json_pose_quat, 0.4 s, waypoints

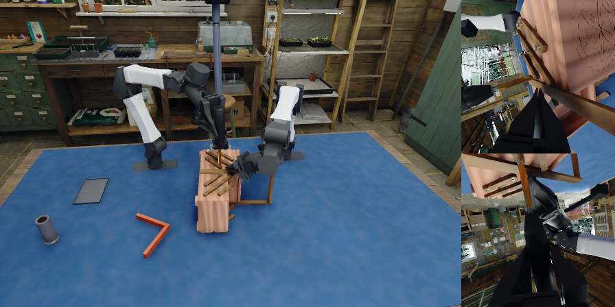R 321 -40 296, 83 47 -31, -49 87 0, 35. L 348 -13 173, -27 -84 -46, 45 31 -84, 3. Camera 1113 -134 744, -82 14 -55, 15 99 2
{"right": {"position": [0.321, -0.040, 0.296], "rotation": [0.567, -0.204, 0.784, 0.150], "gripper": 0.035}, "left": {"position": [0.348, -0.013, 0.173], "rotation": [0.005, 0.273, 0.810, -0.519], "gripper": 0.003}}

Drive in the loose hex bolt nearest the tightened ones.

{"right": {"gripper": 0.025}, "left": {"position": [0.348, -0.013, 0.174], "rotation": [0.006, 0.274, 0.810, -0.519], "gripper": 0.004}}
